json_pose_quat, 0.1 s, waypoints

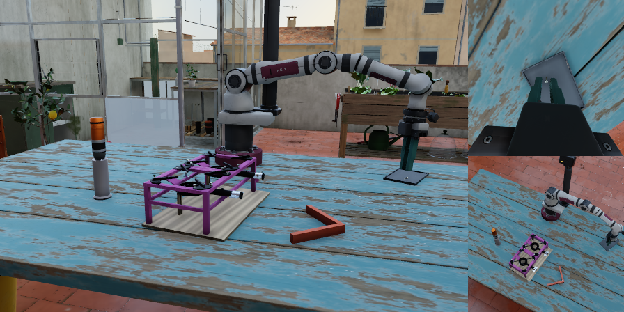R 75 550 47, 3 -6 -100, -82 -57 1, 14. Camera 1343 339 364, -94 -25 -24, -26 97 1
{"arm": {"position": [0.075, 0.550, 0.047], "rotation": [0.019, 0.885, -0.465, 0.028], "gripper": 0.014}}

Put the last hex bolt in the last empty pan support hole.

{"arm": {"position": [0.067, 0.558, 0.035], "rotation": [0.022, 0.885, -0.465, 0.023]}}
